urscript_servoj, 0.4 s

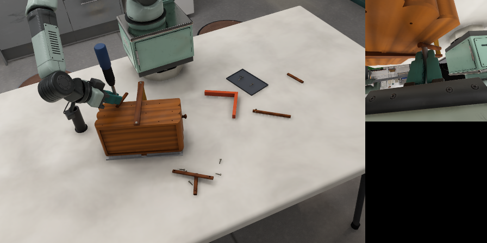R joints 71 64 45 86 -13 83 -134, 341 -259 189, -27 69 -68, -94 -34 2, 10. Camera 1240 -337 920, -67 22 -70, 39 92 -8
servoj([1.2411, 1.1146, 0.7887, 1.5084, -0.2282, 1.4521, -2.3359])
rq_move(228)

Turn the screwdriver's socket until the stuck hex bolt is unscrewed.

servoj([1.1391, 1.1472, 0.8018, 1.4329, -0.3565, 1.5922, -2.4926])
rq_move(255)
